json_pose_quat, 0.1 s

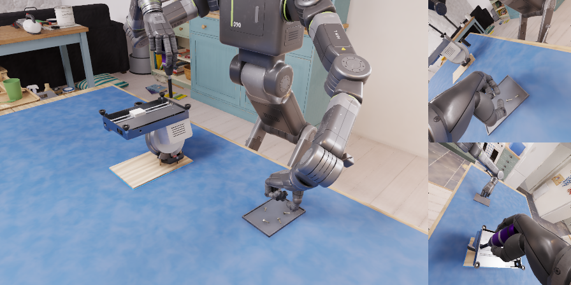R 425 -3 327, -3 1 -100, 34 94 0, 28, tips 17 27 125, 24 70 125, 5 70 125, -10 43 56, -22 42 51. L 422 456 35, -1 -3 -100, 31 95 -3, 4, tips 17 -33 106, 18 -61 108, 6 -43 74, -10 -40 66, -22 -39 59. Base. Camera 1058 834 621, -62 -62 -49, -71 70 0
{"right": {"position": [0.425, -0.003, 0.327], "rotation": [0.017, -0.171, -0.985, -0.004], "gripper": 0.028, "thumb": [0.017, 0.027, 0.125], "index": [0.024, 0.070, 0.125], "middle": [0.005, 0.070, 0.125], "ring": [-0.010, 0.043, 0.056], "little": [-0.022, 0.042, 0.051]}, "left": {"position": [0.422, 0.456, 0.035], "rotation": [0.004, -0.158, -0.987, 0.017], "gripper": 0.004, "thumb": [0.017, -0.033, 0.106], "index": [0.018, -0.061, 0.108], "middle": [0.006, -0.043, 0.074], "ring": [-0.010, -0.040, 0.066], "little": [-0.022, -0.039, 0.059]}, "base": [0.000, 0.000, 0.000]}

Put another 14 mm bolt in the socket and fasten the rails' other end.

{"right": {"position": [0.425, -0.003, 0.328], "gripper": 0.013, "thumb": [0.019, 0.059, 0.112], "index": [0.022, 0.055, 0.120], "middle": [0.005, 0.053, 0.118], "ring": [-0.010, 0.043, 0.057], "little": [-0.021, 0.042, 0.051]}, "left": {"position": [0.420, 0.456, 0.026], "rotation": [0.004, -0.149, -0.989, 0.017], "index": [0.018, -0.060, 0.108], "middle": [0.006, -0.044, 0.074], "little": [-0.021, -0.040, 0.059]}}
